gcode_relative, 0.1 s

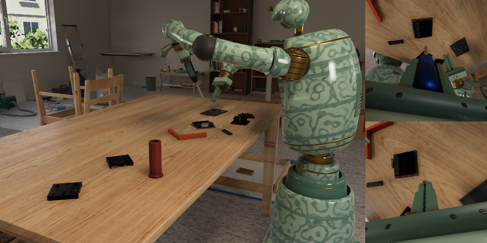R 529 -71 110, 24 51 -83, 79 -60 -14, 2. L 557 140 269, -20 -42 -89, 52 -81 26, 34. Base. Camera -100 1509 427, 44 -86 -25, -89 -46 0

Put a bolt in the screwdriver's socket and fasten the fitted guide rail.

T1 G91 G1 X-5.8 Y14.2 Z3.9 A2.2 B-3.6 C2.5 S3.4
T2 G91 G1 X1.4 Y-6.0 Z-1.6 A-0.6 B0.3 C-0.1 S0.1
